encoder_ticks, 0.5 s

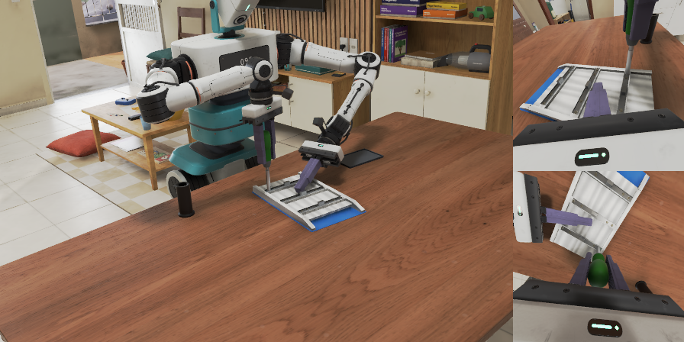R joints 89 40 -81 118 -87 98 -114, 382 -136 129, 2 0 -100, 21 -98 0, 35. L joints 78 35 -111 103 117 -5 133, 450 -74 29, 19 -87 -46, -98 -21 -1, 0. Torso joints 278. Base. Camera 1553 -1097 722, -73 57 -39, 64 76 -7
3065,2502,1132,3393,1061,3160,756,35,2931,2446,786,3220,3382,1995,3564,0,278,0,0,2048

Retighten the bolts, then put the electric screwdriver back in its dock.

3061,2499,1127,3383,1059,3161,748,0,2934,2442,779,3217,3382,1994,3567,0,278,0,0,2048
